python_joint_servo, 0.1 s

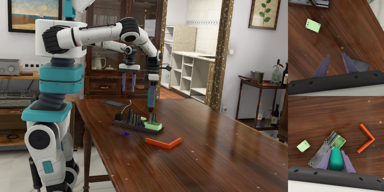R joints 104 2 -122 74 -66 65 -117, 499 3 914, 1 0 -100, 0 -100 0, 37. L joints 76 79 -86 111 -96 82 -72, 390 400 906, 1 0 -100, -97 25 -1, 50. Torso joints 399. Base. Camera 319 -1540 1292, 9 97 -21, 99 -8 7
right.servo_j([1.822, 0.031, -2.128, 1.290, -1.151, 1.133, -2.047])
right.gripper.move(0.037)
left.servo_j([1.335, 1.379, -1.499, 1.933, -1.673, 1.435, -1.265])
left.gripper.move(0.050)
torso.move(0.399)
base.move(0.000, 0.000, 0.000)

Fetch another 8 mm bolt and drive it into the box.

right.servo_j([1.815, 0.024, -2.132, 1.278, -1.155, 1.131, -2.049])
right.gripper.move(0.000)
left.servo_j([1.335, 1.377, -1.499, 1.930, -1.672, 1.436, -1.266])
